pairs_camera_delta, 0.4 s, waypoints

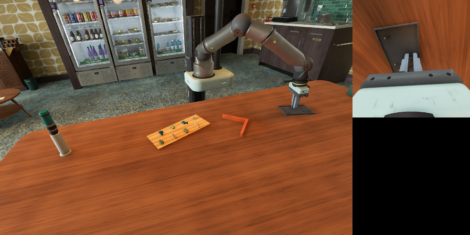R 660 -69 969, 15 85 51, 7 -53 85, 10. Base. Camera 522, -8 -85 -53

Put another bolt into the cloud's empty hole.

position x=+0 y=+4 z=+3 rotation rx=+0.1 ry=-0.1 rz=+0.1 | base forward=+0 left=+0 turn_left=+0.0
